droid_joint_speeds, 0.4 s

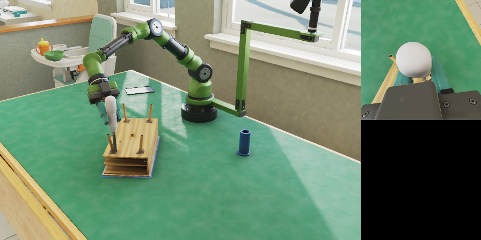R joints 15 44 30 67 6 74 -106, 553 163 208, 12 70 -71, 98 -17 0, 33. Camera 1105 1139 717, -59 -68 -42, -76 66 0

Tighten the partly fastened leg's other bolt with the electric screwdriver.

[0.01, 0.01, 0.00, 0.04, 0.02, -0.04, -0.01, 1.00]
